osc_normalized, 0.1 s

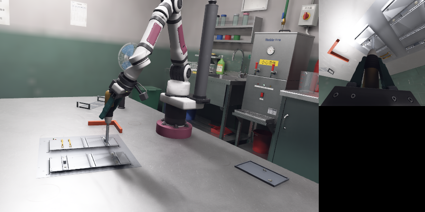R 363 39 127, 27 -42 -86, 84 54 0, 33. Camera 711 862 376, -57 -79 -22, -82 56 10

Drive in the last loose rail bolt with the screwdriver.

[0.000, 0.000, -0.005, 0.000, 0.000, 0.000, 0.99]
